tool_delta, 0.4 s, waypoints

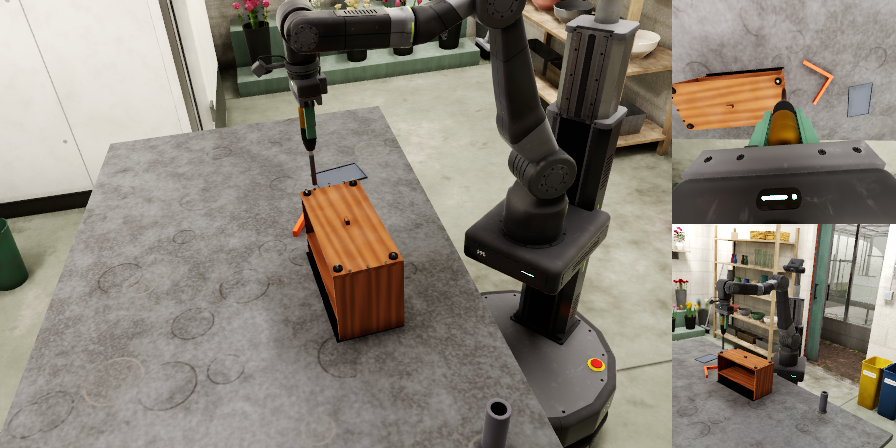R -101 530 1085, -1 100 0, -25 0 97, 32. Base. Camera 867, -5 59 81, 100 8 0

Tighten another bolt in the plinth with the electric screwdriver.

R470501502501500500468 B500500500
